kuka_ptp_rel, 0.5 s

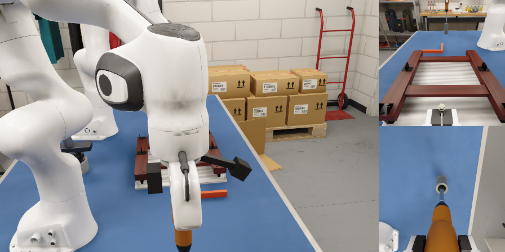R joints -32 -16 -16 143 -6 53 -44, 350 -691 288, 0 -1 -100, 0 -100 1, 35. L joints -33 14 32 154 82 70 15, 400 183 142, -1 -97 -24, -100 1 0, 2. Camera 319 -1138 618, 9 92 -38, 99 -11 -3

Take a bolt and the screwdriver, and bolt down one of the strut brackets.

R: PTP_REL {A1 2.91, A2 -8.10, A3 5.86, A4 -1.77, A5 0.86, A6 10.12, A7 7.79}
R: GRIP(0.0)
L: GRIP(0.2)
